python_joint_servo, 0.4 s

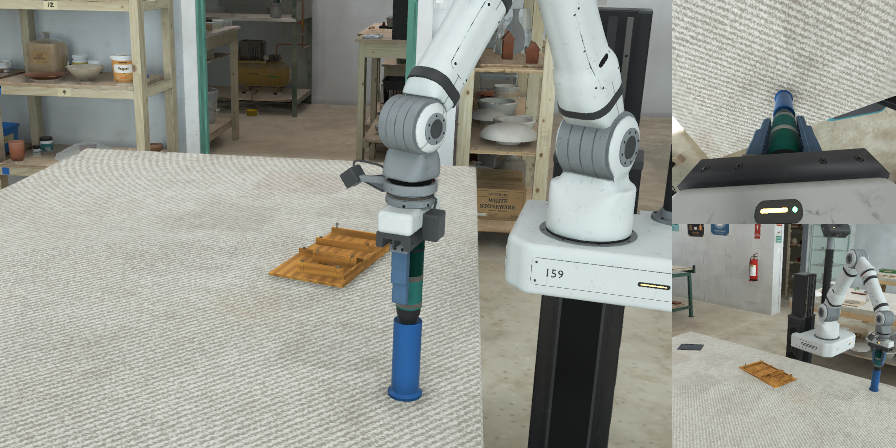R joints 26 27 111 0 42 71, 503 -212 916, -1 0 -100, -99 12 1, 35. Torso joints 480. Base. Camera 1537 43 1335, -90 -31 -30, -33 94 1
arm.servo_j([0.445, 0.475, 1.932, -0.002, 0.742, 1.246])
arm.gripper.move(0.035)
torso.move(0.480)
base.move(0.000, 0.000, 0.000)

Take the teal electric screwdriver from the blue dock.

arm.servo_j([0.450, 0.408, 1.902, -0.002, 0.836, 1.242])
arm.gripper.move(0.000)
